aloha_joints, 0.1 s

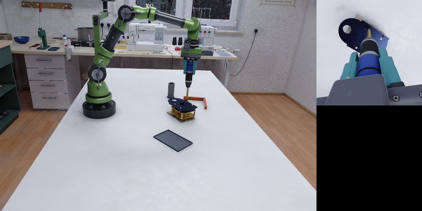R joints -9 23 -15 80 -22 93 -108, 454 -10 234, 0 0 -100, 97 -26 0, 35. Camera 222 -1189 571, 7 91 -41, 100 -5 4
[-0.165, 0.405, -0.260, 1.391, -0.379, 1.621, -1.888, 0.37]

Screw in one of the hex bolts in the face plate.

[-0.164, 0.406, -0.259, 1.397, -0.375, 1.612, -1.885, 0.00]
